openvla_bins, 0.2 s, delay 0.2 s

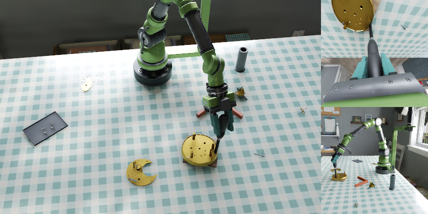R 210 73 1293, 19 94 29, 92 -28 27, 39. Camera 1974, 0 -65 -76

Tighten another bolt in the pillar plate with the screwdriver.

128 129 129 128 128 128 0
